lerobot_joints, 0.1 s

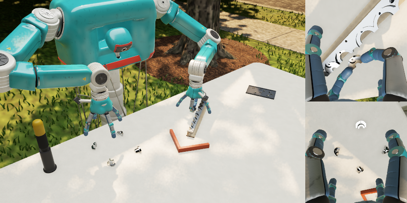R joints 63 61 -79 128 72 -79 -8, 331 -221 128, 0 0 -100, 0 100 0, 126, tips 0 -73 123, 72 0 123, 0 72 123, -72 0 123. L joints 35 49 -57 112 -126 87 2, 360 243 33, 1 0 -100, 49 -87 0, 25, tips 0 20 111, 78 0 121, 0 -19 112, -80 0 120. Torso joints 486. Base. Camera 1071 -571 734, -67 53 -53, 62 79 0
{"right_j1.pos": 63.3, "right_j2.pos": 60.6, "right_j3.pos": -78.8, "right_j4.pos": 128.2, "right_j5.pos": 72.0, "right_j6.pos": -78.7, "right_j7.pos": -8.2, "right_grip.pos": 100, "right_thumb_x.pos": 0.0, "right_thumb_y.pos": -72.6, "right_thumb_z.pos": 123.2, "right_index_x.pos": 72.4, "right_index_y.pos": 0.0, "right_index_z.pos": 123.3, "right_middle_x.pos": 0.0, "right_middle_y.pos": 72.4, "right_middle_z.pos": 123.3, "right_ring_x.pos": -72.4, "right_ring_y.pos": 0.0, "right_ring_z.pos": 123.3, "left_j1.pos": 34.8, "left_j2.pos": 49.4, "left_j3.pos": -56.9, "left_j4.pos": 112.4, "left_j5.pos": -125.6, "left_j6.pos": 86.8, "left_j7.pos": 1.7, "left_grip.pos": 20, "left_thumb_x.pos": 0.0, "left_thumb_y.pos": 19.9, "left_thumb_z.pos": 111.1, "left_index_x.pos": 78.1, "left_index_y.pos": 0.0, "left_index_z.pos": 120.5, "left_middle_x.pos": 0.0, "left_middle_y.pos": -19.0, "left_middle_z.pos": 111.5, "left_ring_x.pos": -79.7, "left_ring_y.pos": 0.0, "left_ring_z.pos": 120.1, "t1.pos": 486.2, "forward.pos": 0.0, "left.pos": 0.0, "turn_left.pos": 0.0}

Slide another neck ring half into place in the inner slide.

{"right_j1.pos": 63.3, "right_j2.pos": 60.6, "right_j3.pos": -78.7, "right_j4.pos": 128.2, "right_j5.pos": 71.9, "right_j6.pos": -78.6, "right_j7.pos": -8.0, "right_grip.pos": 100, "right_thumb_x.pos": 0.0, "right_thumb_y.pos": -72.5, "right_thumb_z.pos": 123.2, "right_index_x.pos": 72.4, "right_index_y.pos": 0.0, "right_index_z.pos": 123.3, "right_middle_x.pos": 0.0, "right_middle_y.pos": 72.3, "right_middle_z.pos": 123.3, "right_ring_x.pos": -72.3, "right_ring_y.pos": 0.0, "right_ring_z.pos": 123.3, "left_j1.pos": 34.0, "left_j2.pos": 50.7, "left_j3.pos": -56.5, "left_j4.pos": 113.3, "left_j5.pos": -125.5, "left_j6.pos": 86.4, "left_j7.pos": 1.8, "left_grip.pos": 8, "left_thumb_x.pos": 0.0, "left_thumb_y.pos": 14.9, "left_thumb_z.pos": 108.4, "left_index_x.pos": 75.9, "left_index_y.pos": 0.0, "left_index_z.pos": 121.3, "left_middle_x.pos": 0.0, "left_middle_y.pos": -10.1, "left_middle_z.pos": 106.8, "left_ring_x.pos": -77.5, "left_ring_y.pos": 0.0, "left_ring_z.pos": 120.6, "t1.pos": 486.2, "forward.pos": 0.0, "left.pos": 0.0, "turn_left.pos": 0.0}
